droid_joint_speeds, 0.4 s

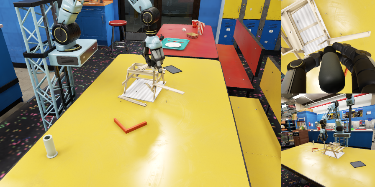R joints 8 22 -5 117 6 39 24, 624 -111 243, 5 3 -100, 76 -65 2, 24, tips 0 -21 175, 30 20 177, 0 27 178, -30 95 176. Torso joints 510. Base. Camera 729 -1325 729, -13 86 -49, 99 14 -1

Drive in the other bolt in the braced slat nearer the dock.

[0.18, 0.02, 0.18, -0.03, -0.03, 0.04, -0.66, 0.94, 0.000, 0.000, 0.000, 0.000, 0.000, 0.000, 0.000, 0.000, 0.000, 0.000, 0.000, 0.000, 0.000, 0.000, 0.000, 0.000]
